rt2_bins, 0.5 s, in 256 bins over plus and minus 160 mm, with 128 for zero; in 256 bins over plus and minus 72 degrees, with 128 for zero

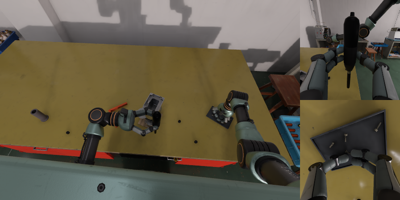R 532 -393 6, 0 0 -100, -75 -66 0, 4, tips 0 -11 130, 12 10 131, -12 10 131. L 341 7 289, 0 -100 2, -100 0 -1, 26, tips 0 22 145, 12 -21 146, -12 -21 146. Base. Camera 123 6 799, 54 5 -84, 10 -100 0

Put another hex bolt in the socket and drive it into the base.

0 128 128 126 128 128 128 249 128 130 128 128 126 128 128 127 128 128 128 128 128 128 128 232 128 128 128 128 128 128 128 128 128 128 128 128
